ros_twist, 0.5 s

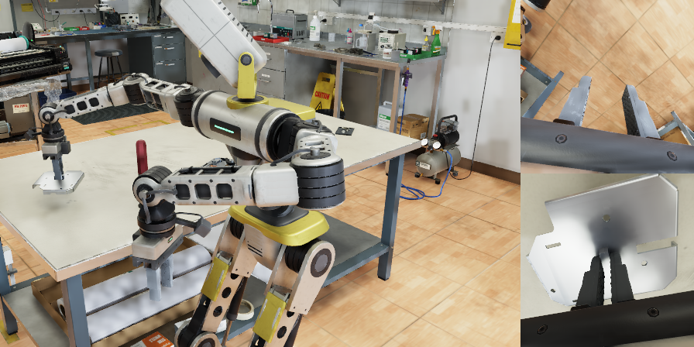R 280 -677 93, -1 0 -100, -62 -79 1, 9. L 420 196 164, 0 0 -100, 85 52 0, 38. Base. Camera 842 948 730, -62 -69 -37, -75 66 1

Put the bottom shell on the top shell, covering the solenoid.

right_twist: {linear: {x: -0.001, y: -0.001, z: 0.028}, angular: {x: 0.00, y: 0.00, z: 0.00}}
right_gripper: {position: 0.000}
left_twist: {linear: {x: 0.000, y: 0.000, z: 0.000}, angular: {x: 0.00, y: 0.00, z: 0.00}}
left_gripper: {position: 0.038}
cmd_vel: {linear: {x: 0.000, y: 0.000}, angular: {z: 0.000}}
